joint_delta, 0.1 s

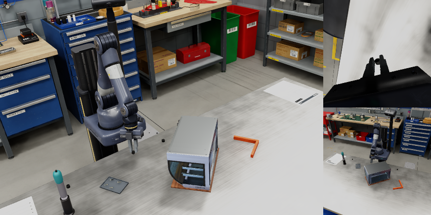R joints 1 24 124 -15 24 60, 367 -27 49, 15 -11 -98, 74 67 4, 16. Torso joints 430. Base. Camera 1658 -604 1088, -75 44 -50, 55 83 -9

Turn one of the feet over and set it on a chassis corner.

R547505409697618328498 B500500500
